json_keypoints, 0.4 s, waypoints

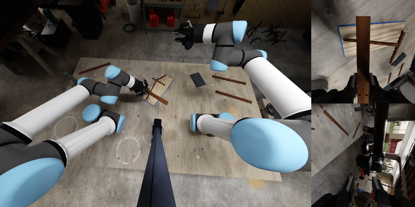R 471 -81 444, 45 80 -41, 10 40 91, 37. L 256 96 177, 11 -56 -82, 80 -44 41, 23. Camera -104 4 839, 37 3 -93, 7 -100 0
{"right": {"points": [417.4, -176.6, 492.3, 468.3, -92.4, 418.0, 474.2, -69.6, 469.4]}, "left": {"points": [242.6, 163.1, 275.1, 272.8, 86.1, 185.5, 238.3, 105.1, 167.9]}}

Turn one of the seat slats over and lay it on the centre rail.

{"right": {"points": [373.4, -135.1, 458.2, 440.6, -37.0, 425.5, 441.3, -35.0, 482.1]}, "left": {"points": [322.6, 208.2, 293.3, 333.8, 103.8, 232.7, 313.8, 120.5, 210.1]}}
